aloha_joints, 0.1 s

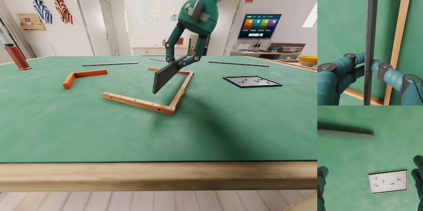R joints 97 113 -59 119 110 -89 -57, 399 -401 163, 0 0 -100, 0 100 0, 126, tips 0 -75 146, 12 74 147, -12 74 147. L joints 126 18 -86 73 -91 98 -33, 513 -60 70, 14 32 -94, -38 -86 -34, 0, tips 0 7 143, 12 -10 145, -12 -10 145. Torso joints 357. Base. Camera 181 -1 138, 84 -1 -54, -1 -100 0
[2.205, 0.314, -1.503, 1.269, -1.595, 1.717, -0.571, 0.00, 0.000, 0.007, 0.143, 0.012, -0.010, 0.145, -0.012, -0.010, 0.145, 1.688, 1.979, -1.028, 2.085, 1.913, -1.560, -0.988, 1.00, 0.000, -0.075, 0.146, 0.012, 0.074, 0.147, -0.012, 0.074, 0.147, 0.357, 0.000, 0.000, 0.000]

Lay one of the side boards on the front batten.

[2.189, 0.306, -1.512, 1.268, -1.609, 1.699, -0.565, 0.00, 0.000, -0.004, 0.137, 0.012, -0.001, 0.142, -0.012, -0.001, 0.142, 1.687, 1.980, -1.029, 2.083, 1.917, -1.558, -0.991, 1.00, 0.000, -0.075, 0.146, 0.012, 0.074, 0.147, -0.012, 0.074, 0.147, 0.357, 0.000, 0.000, 0.000]
